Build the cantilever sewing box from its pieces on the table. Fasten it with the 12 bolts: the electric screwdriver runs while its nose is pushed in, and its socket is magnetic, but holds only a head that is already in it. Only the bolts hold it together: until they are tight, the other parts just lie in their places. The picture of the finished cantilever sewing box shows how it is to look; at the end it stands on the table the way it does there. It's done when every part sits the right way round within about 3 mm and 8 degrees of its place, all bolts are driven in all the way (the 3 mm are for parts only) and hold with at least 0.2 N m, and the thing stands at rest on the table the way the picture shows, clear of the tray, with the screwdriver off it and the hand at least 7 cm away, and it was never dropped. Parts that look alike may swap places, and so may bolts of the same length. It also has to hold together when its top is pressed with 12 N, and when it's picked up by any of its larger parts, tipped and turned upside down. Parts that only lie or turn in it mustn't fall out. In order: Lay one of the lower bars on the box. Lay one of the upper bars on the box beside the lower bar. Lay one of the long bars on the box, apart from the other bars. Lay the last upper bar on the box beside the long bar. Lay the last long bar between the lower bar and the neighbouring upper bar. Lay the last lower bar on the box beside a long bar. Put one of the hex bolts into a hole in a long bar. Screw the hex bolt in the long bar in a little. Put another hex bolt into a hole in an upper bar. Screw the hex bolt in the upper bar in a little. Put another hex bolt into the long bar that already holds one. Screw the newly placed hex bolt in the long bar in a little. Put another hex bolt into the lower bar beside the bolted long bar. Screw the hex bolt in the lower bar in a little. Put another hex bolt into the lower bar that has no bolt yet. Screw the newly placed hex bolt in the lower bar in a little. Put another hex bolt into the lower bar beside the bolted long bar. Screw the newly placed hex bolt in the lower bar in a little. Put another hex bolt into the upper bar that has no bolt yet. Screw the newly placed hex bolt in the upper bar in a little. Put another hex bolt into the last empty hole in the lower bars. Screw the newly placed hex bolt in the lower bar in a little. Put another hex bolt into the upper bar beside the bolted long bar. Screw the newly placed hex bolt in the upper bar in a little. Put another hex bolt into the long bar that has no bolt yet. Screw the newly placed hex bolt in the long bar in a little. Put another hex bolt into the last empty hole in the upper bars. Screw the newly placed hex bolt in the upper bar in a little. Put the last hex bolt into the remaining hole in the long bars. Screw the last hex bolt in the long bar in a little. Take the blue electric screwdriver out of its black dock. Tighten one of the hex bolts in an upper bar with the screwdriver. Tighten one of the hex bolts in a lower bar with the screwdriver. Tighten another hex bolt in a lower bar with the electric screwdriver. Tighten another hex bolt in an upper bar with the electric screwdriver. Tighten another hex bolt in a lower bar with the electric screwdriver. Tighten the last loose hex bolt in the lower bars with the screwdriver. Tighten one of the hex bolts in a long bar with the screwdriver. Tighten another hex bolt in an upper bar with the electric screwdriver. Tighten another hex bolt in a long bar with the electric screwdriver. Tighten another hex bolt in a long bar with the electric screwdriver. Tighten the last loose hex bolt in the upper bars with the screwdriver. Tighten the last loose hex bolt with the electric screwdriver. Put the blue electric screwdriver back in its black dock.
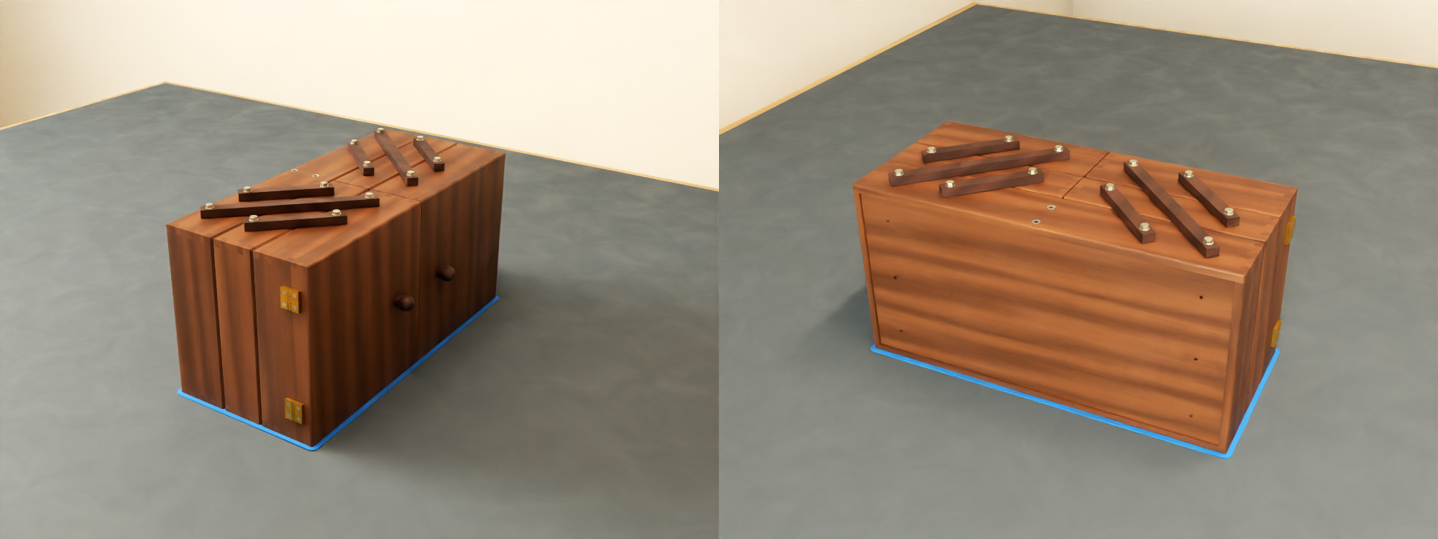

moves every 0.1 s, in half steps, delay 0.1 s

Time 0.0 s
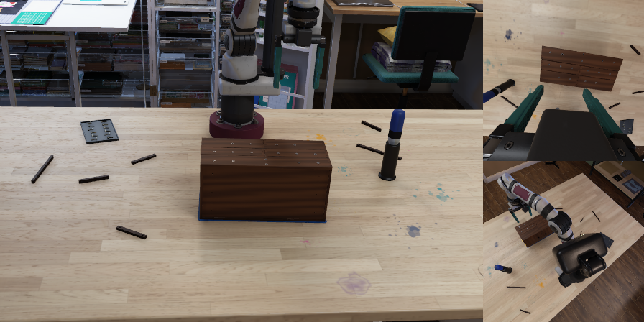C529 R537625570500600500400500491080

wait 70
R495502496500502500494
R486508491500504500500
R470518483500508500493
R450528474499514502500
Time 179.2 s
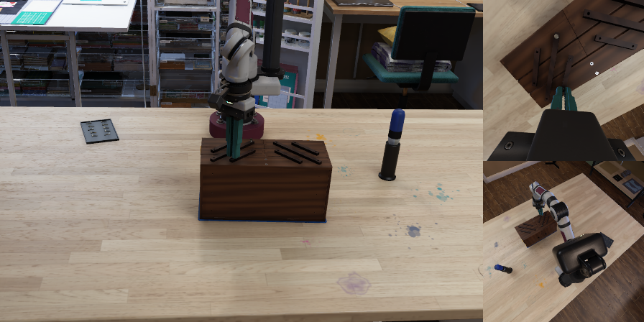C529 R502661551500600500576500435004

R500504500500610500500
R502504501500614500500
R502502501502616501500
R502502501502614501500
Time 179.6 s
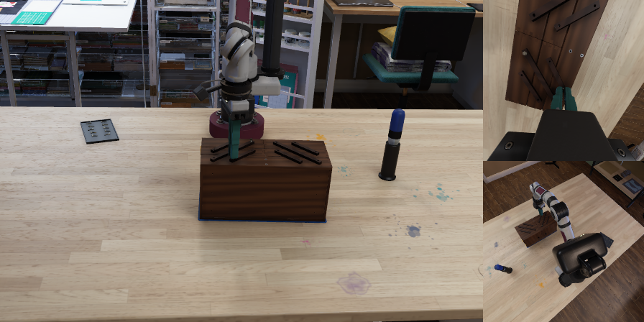C529 R502661551500600500517500402004

R502502501501614498500
R502502501501614498500
R503502499501614498500
R501502498500616500500
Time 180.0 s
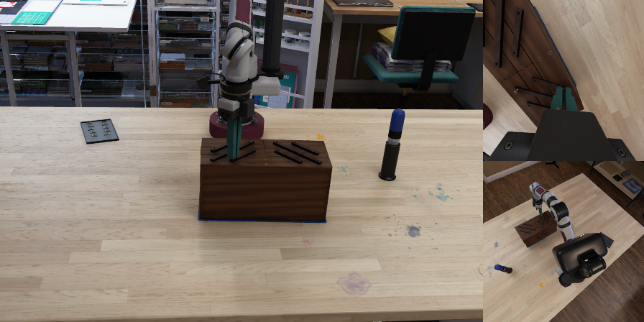C529 R502661552500600500439500421004

R501504498500614500500
R501504498498614499500
R501502498498614499500
R501502498500616500500
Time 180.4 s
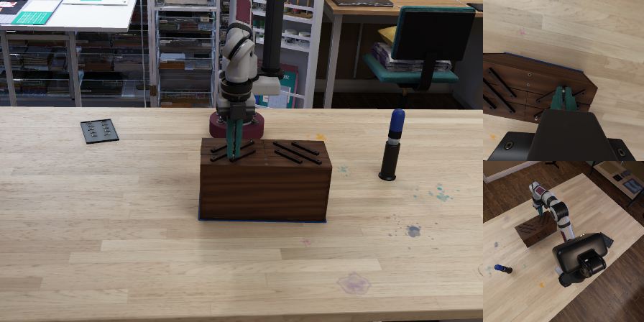C529 R503661552500600500400500492004

R501502498500614500500
R501504498498614499500
R499504497498614499500
R499504497500616500500
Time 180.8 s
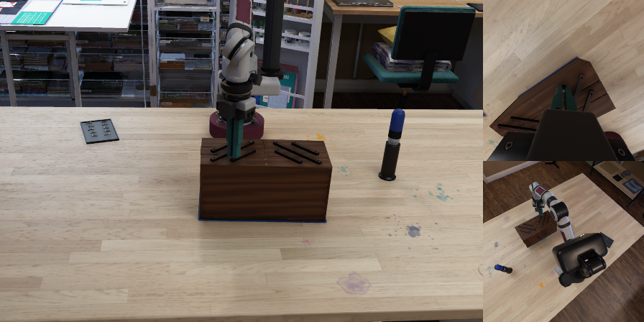C529 R503661552500600500435500576005

R499504497499616502500
R498504499499616502500
R498504499500614500500
R498502499502614501500
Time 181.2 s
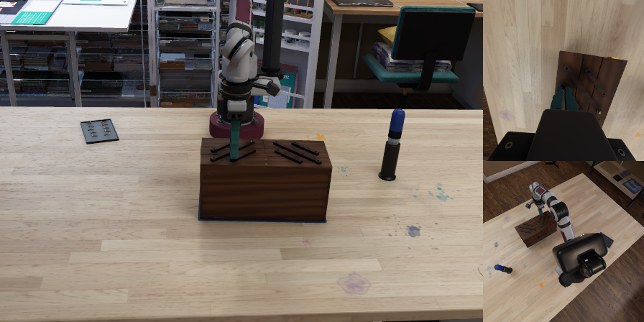C529 R503662551501600500514500599005

R498502499501614503500
R498502499501614503500
R498502499500614500500
R500502500500614500500
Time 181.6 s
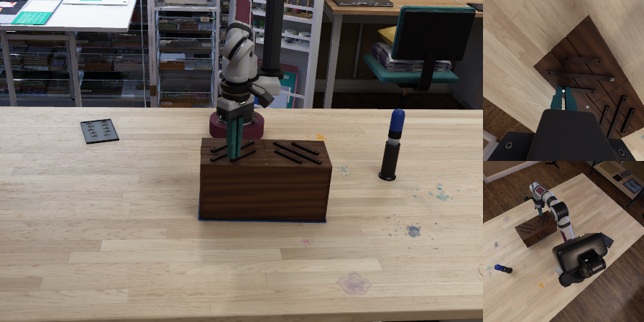C529 R503662551501600500583499556005

R500502500501614503500
R500502500502604501500
R500502500502562501500
R500502500502522501500
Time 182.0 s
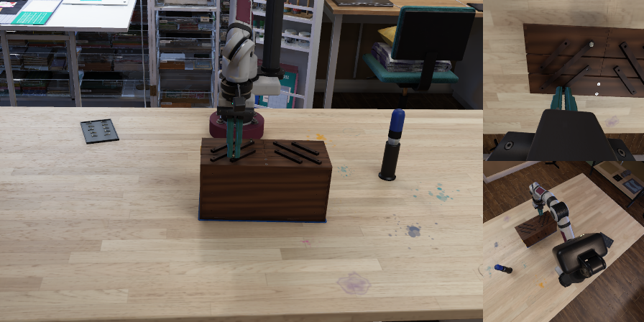C529 R502662551500600500599500484005

hold
hold
hold
R500500500
R500498500
R500496500
R500494500
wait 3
R500494500500500500500
hold
hold
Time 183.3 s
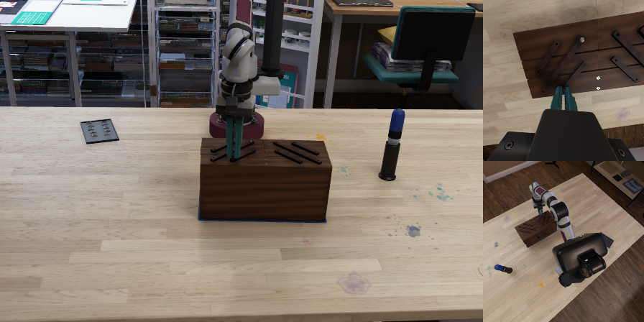C529 R502662551500600500598500480005

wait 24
R500494500500500500515
R500494500500500500508
hold
hold
hold
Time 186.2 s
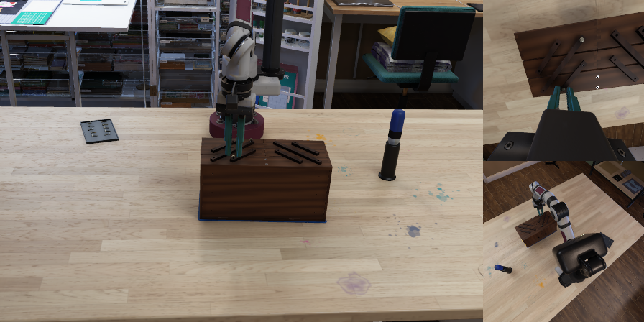C529 R502661551500600499598500480013

R497496501
R496488501
R481480500500504500500
R461474501502506501500
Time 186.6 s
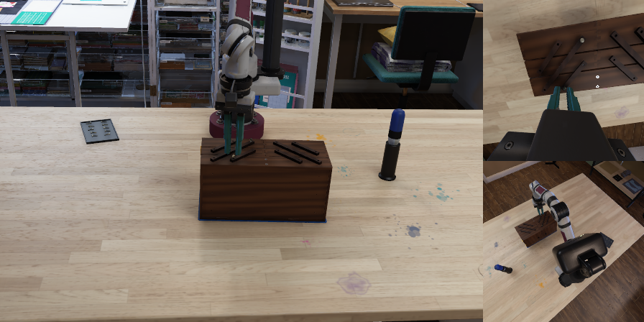C529 R500658551500600499598500479013

R436474507501510503500
R414478514501514504503
R403490521501516504500
R398504525501518504500
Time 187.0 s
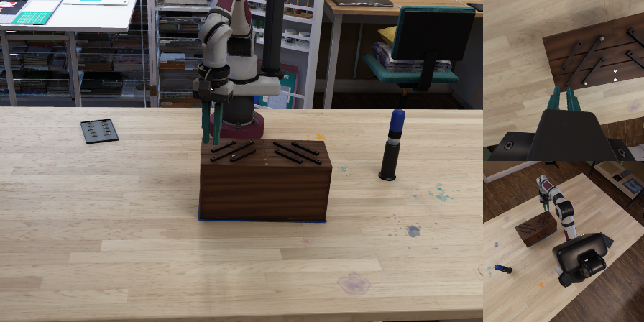C529 R484654553498600500595502470015

R396512529501518504497
R398516536502518505496
R400518543502518505500
R404520549502518505500
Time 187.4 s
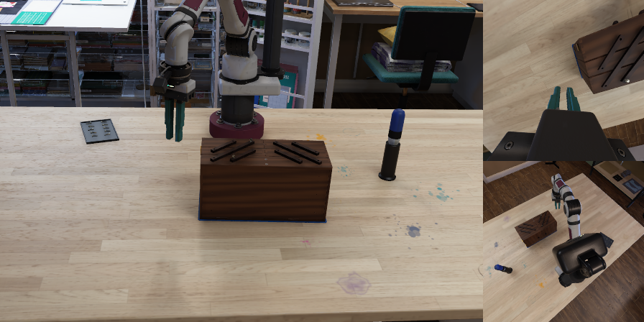C529 R462657561496600501590504457012

R408522554502518505500
R412522556502518505500
R413524560502518505500
R415524565502518505503
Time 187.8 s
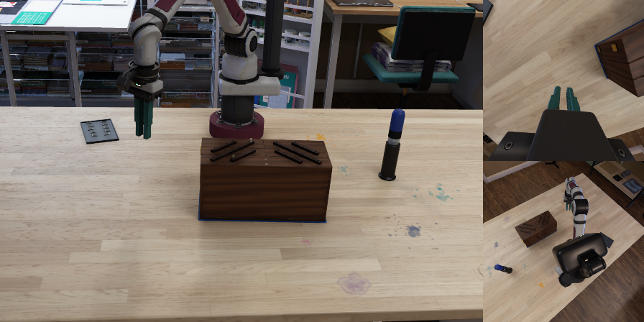C529 R443662573494600503584506446012

R418526570502518505500
R419528573503518503500
R424528575503518503495
R431528579503518503500
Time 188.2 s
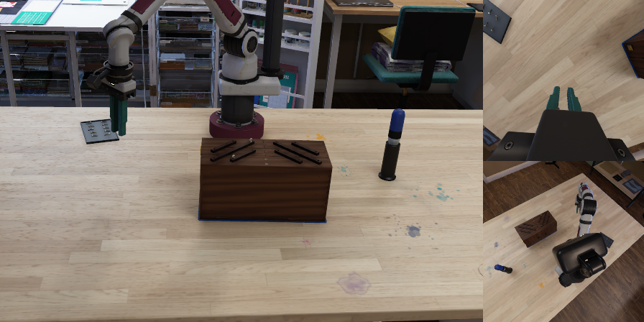C529 R426667588494600505576508435015

R436528583503518503500
R439528587503518503500
R446528591503518503500
R451528595503518503500
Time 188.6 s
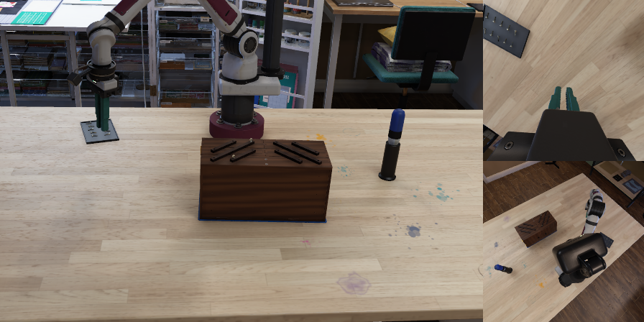C529 R413673606493600507567510426010

R457528597503518503500
R460528600503520503500
R465530604504520501500
R470532606504518501500
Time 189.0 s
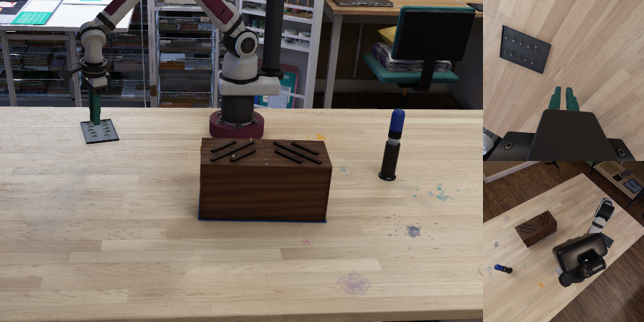C529 R405678624493599508557511418010

R477532605504518501500
R483530602504518501500
R488528604504520501500
R494528606504520501500
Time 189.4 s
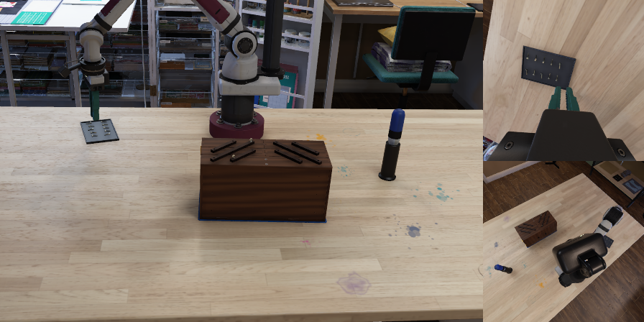C529 R400685649495599510544512411010

R499528604504518501500
R505526599504518501500
R506524585504516501500
R508522567503512499500
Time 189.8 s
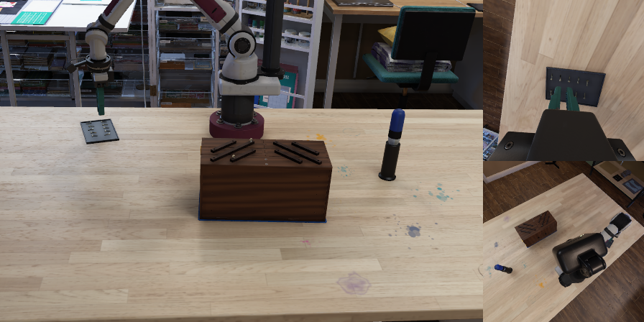C529 R401691670495599512532513406010

R506518543503508499500
R503514520502504501500
R501508509
hold
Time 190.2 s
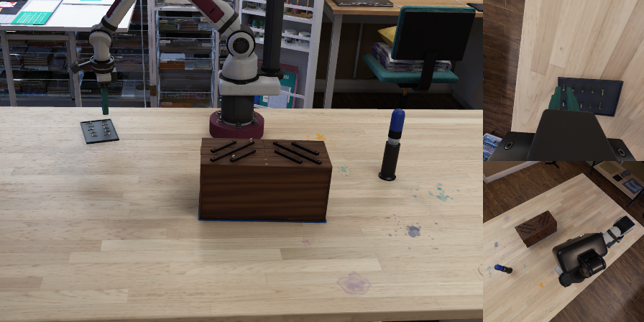C529 R402694676496599513528513405010

hold
hold
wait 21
R498502499
R494506498500498500500
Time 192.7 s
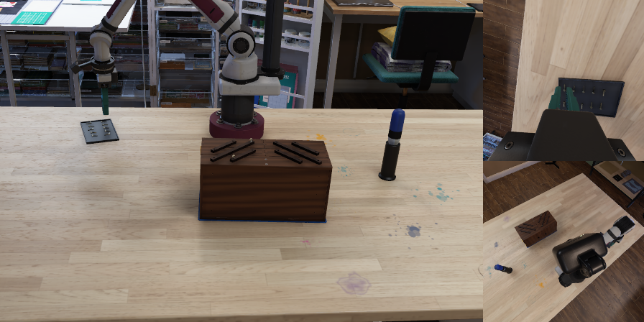C529 R401694676496599513528514405010

R489514496
R481522493500496500500
R479524494500494500500
R484524496
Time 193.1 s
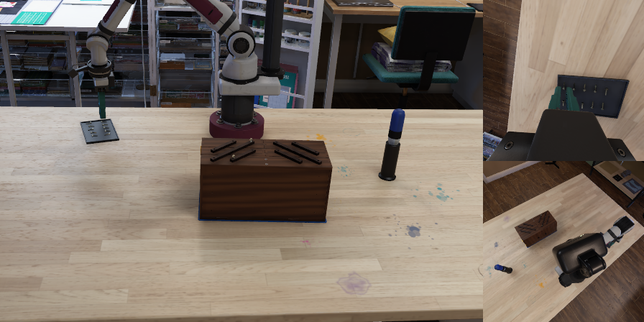C529 R399697675496599513531513406010

R492520497
R496514499499498502500
R498510499
R500506500
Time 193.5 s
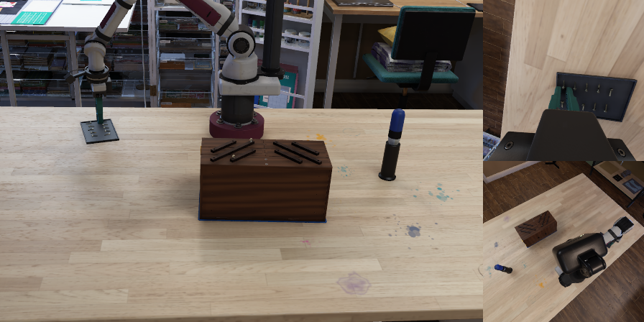C529 R397701674496599513532513406010

hold
R500502500
R500500500502500501490
hold
R500502500500500500500
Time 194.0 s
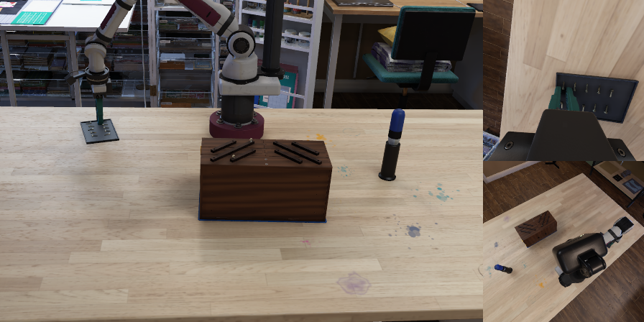C529 R397702674495599513532514406006

hold
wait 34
R500500500
R500498500
R500494500
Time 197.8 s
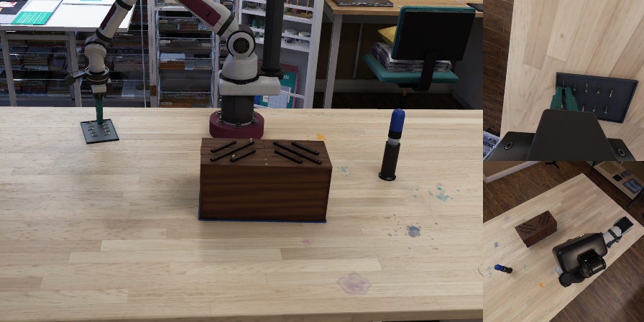C529 R397701674495599513532514406006

R499488502
R500482500
R503474492499496497500
R507468479498490493500
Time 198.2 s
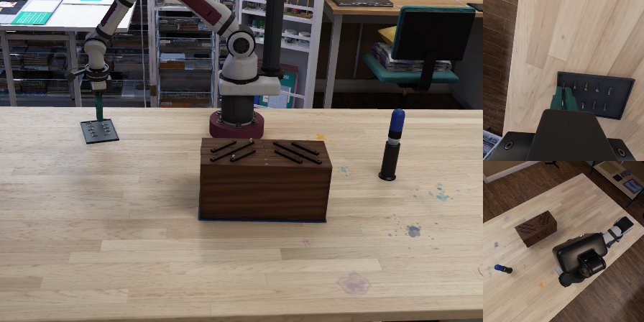C529 R397698674495599513533513407006

R518466462496484488500
R527464442491476484500
R536460422487468478500
R546458406483462475500
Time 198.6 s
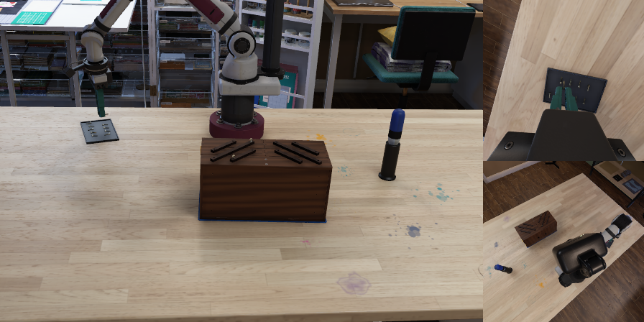C529 R402690662504600508550505413006

R550460401479460476500
R552462402477460475500
R553464404476460477500
R556462408474460478500
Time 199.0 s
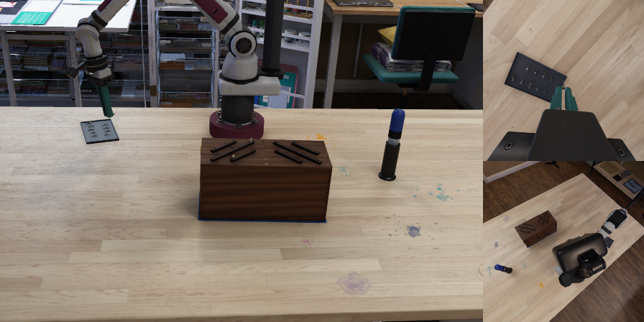C529 R413681642520598498572484432006

R556462408472460477500
R559464406469462478500
R563466408469462480500
R565466408467462480500
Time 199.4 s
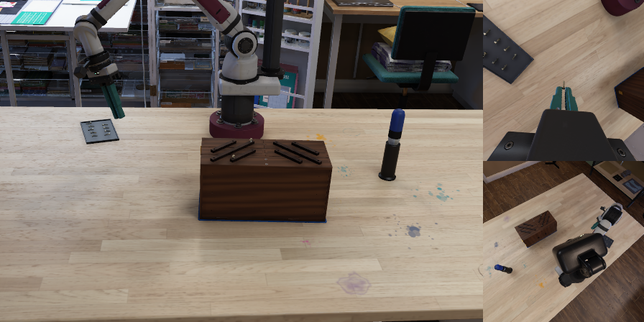C529 R426674622535593487584463460006

R565466408464464481500
R566466409464464483500
R568468410462464482500
R569470414459466483500
